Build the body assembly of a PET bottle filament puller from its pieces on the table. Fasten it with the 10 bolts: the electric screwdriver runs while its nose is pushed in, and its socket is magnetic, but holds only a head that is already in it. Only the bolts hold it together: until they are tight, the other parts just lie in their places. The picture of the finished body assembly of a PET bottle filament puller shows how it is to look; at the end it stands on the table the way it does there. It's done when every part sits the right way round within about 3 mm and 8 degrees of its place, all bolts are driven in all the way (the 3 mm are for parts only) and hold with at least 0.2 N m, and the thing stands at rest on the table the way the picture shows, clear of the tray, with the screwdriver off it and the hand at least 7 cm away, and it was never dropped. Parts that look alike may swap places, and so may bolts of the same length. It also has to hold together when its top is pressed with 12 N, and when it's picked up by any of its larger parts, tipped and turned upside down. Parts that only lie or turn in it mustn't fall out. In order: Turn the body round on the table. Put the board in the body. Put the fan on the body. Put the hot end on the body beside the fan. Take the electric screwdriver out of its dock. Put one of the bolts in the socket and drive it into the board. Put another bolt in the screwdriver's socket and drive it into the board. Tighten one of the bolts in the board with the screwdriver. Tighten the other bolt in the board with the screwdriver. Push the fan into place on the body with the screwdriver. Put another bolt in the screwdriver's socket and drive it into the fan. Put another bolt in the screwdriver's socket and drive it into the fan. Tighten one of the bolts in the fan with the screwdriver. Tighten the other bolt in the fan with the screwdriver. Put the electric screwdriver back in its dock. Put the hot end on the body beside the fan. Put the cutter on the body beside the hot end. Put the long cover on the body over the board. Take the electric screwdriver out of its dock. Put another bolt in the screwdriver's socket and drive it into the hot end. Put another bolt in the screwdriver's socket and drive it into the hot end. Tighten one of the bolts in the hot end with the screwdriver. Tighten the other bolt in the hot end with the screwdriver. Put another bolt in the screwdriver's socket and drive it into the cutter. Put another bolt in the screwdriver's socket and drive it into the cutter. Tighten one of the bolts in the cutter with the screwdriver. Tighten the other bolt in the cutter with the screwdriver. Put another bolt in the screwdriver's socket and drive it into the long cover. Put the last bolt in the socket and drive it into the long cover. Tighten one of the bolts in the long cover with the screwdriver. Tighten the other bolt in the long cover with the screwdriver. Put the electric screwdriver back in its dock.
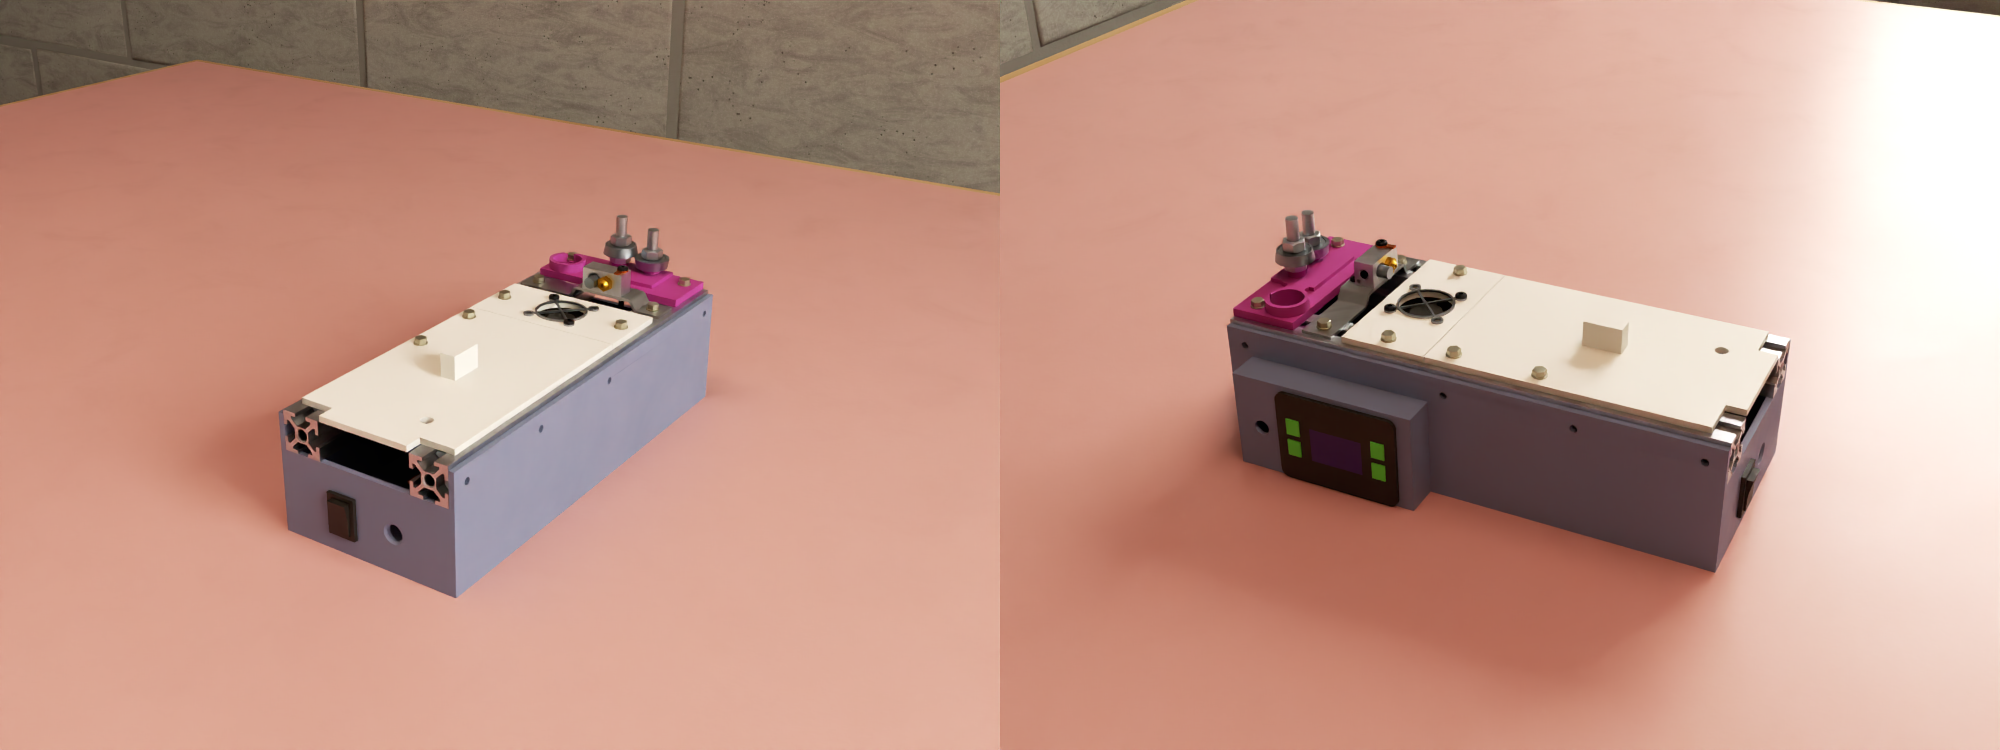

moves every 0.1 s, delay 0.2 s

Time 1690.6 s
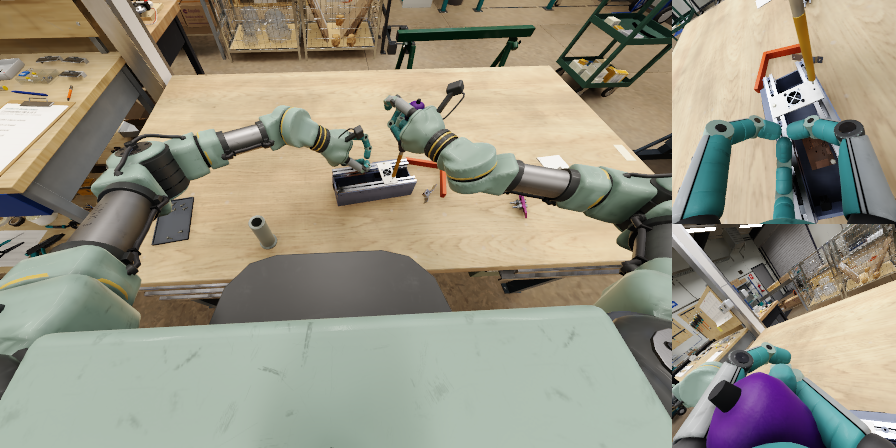C561 R528580369446503584538590522010t500500636i486492556m518488584e623571290 L520618364579559515524493403008t500512633i510494632m490494632e416576314

Ri528521464
hold
Ri527521462
Ri528521464
Ri527521462
hold
Ri528521464
hold
Ri527521462
Ri528521464
Ri527521462
Ri528521464
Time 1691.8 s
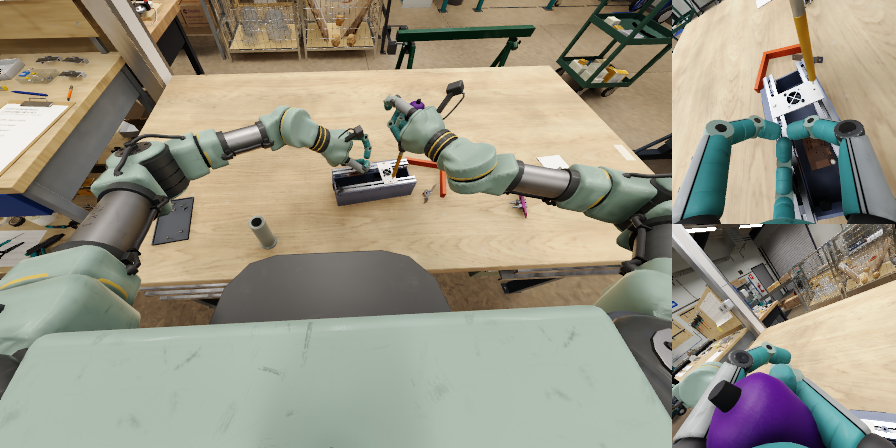C561 R527580369446503584538590522010t500500636i486492556m518488584e623571290 L520618364579559515524493403008t500512633i510494632m490494632e416576314

Ri527521462
Rt499502499i528521464
Ri527521462
Ri528521464
Ri527521462
Ri528521464
Ri527521462
Ri528521464
Ri527521462
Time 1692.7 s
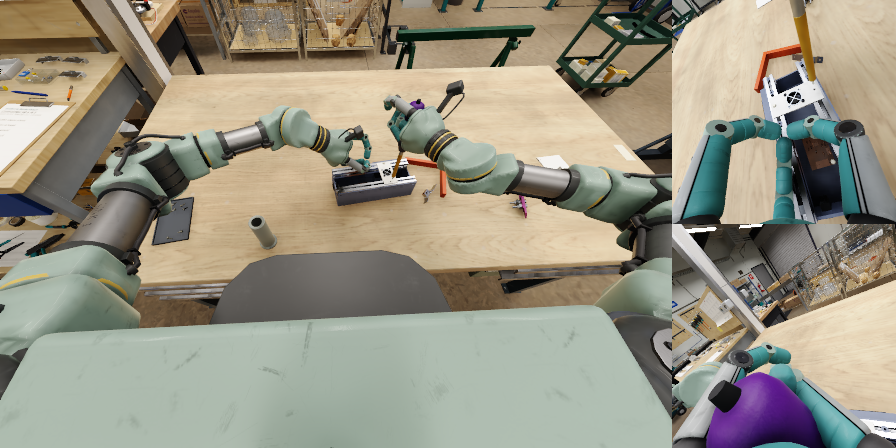C561 R527580369446503584538590522010t500500636i486492556m518488584e623571290 L520618364579559515524493403008t500512633i510494632m490494632e416576314

Ri528521464
Ri527521462
Ri528521464
Ri527521462
Ri528521464
Ri527521462
Ri528521464
Ri527521462
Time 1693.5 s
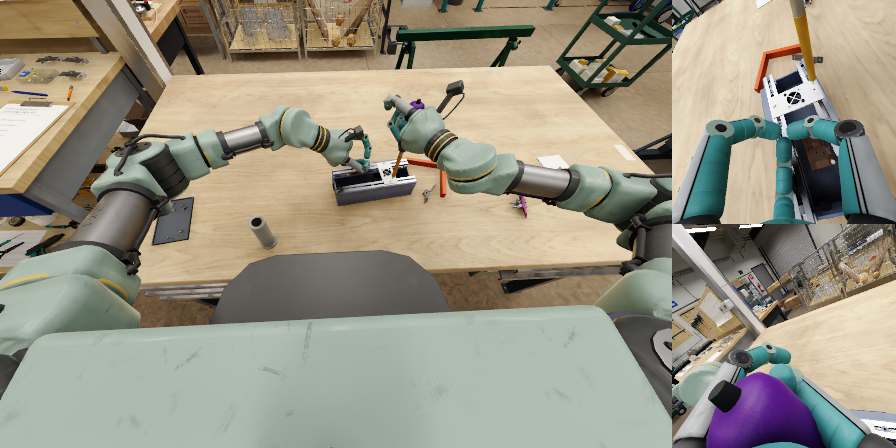C561 R528580369446503584538590522010t500500636i486492556m518488584e623571290 L520618364579559515524493403008t500512633i510494632m490494632e416576314

Rt499501499i528521464
Ri527521462
Ri528521464
Ri527521462
Ri528521464
Ri527521462
Rt499502499i528521464
Ri527521462
Ri528521464
Rt499503499i527521462
Ri528521464
Ri527521462
Ri528521464
Ri527521462
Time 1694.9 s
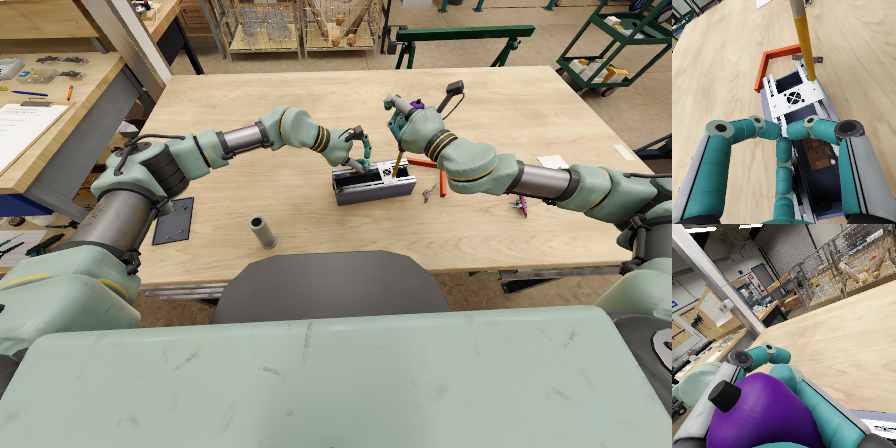C561 R527580369446503584538590522010t500500636i486492556m518488584e623571290 L520618364579559515524493403008t500512633i510494632m490494632e416576314

Ri528521464
Ri527520462
Ri528521464
Ri527520462
Ri528521464
Ri527521462
Ri528521464
Ri526521462
Ri528521464
Ri526521462
Ri528521464
Ri527521462
Ri528521464
Ri527520462
Ri528521464
Ri527520462
Ri528521464
Ri527520462
